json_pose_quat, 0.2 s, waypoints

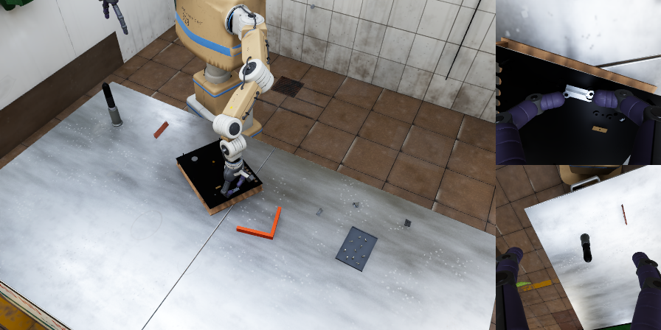R 400 -86 423, 0 0 -100, 0 100 0, 126, tips 0 -74 146, 0 74 147. L 383 609 46, 1 1 -100, 98 21 1, 29, tips 0 24 130, 0 -22 130. Base. Camera 956 1374 1270, -42 -51 -75, -77 64 0
{"right": {"position": [0.400, -0.086, 0.423], "rotation": [0.001, 0.000, -1.000, 0.001], "gripper": 0.126, "thumb": [0.000, -0.074, 0.146], "index": [0.000, 0.074, 0.147]}, "left": {"position": [0.383, 0.609, 0.046], "rotation": [0.001, 0.629, 0.777, 0.007], "gripper": 0.029, "thumb": [0.000, 0.024, 0.130], "index": [0.000, -0.022, 0.130]}, "base": [0.000, 0.000, 0.000]}

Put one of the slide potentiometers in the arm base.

{"left": {"position": [0.384, 0.610, 0.046], "gripper": 0.015, "thumb": [0.000, 0.019, 0.128], "index": [0.000, -0.014, 0.127]}}
